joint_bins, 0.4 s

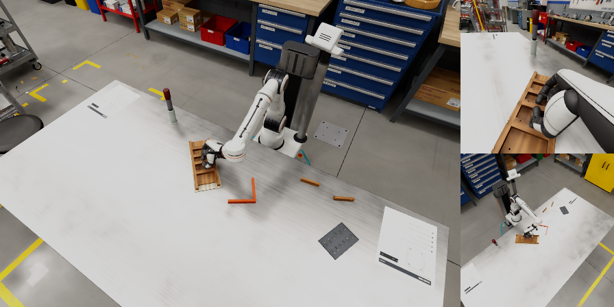R joints -1 9 99 -76 107 123, 554 -178 793, 32 -34 -89, -74 -68 -1, 0, tips 24 51 154, 26 81 157, 9 63 91, -14 60 82, -31 59 74. Torso joints 179. Base. Camera 1155 350 1847, -53 -32 -78, -52 86 0

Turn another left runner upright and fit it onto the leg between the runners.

126 127 133 126 122 140 0 128 128 128 128 128 128 128 128 128 128 128 128 128 128 128 128 128 128 128
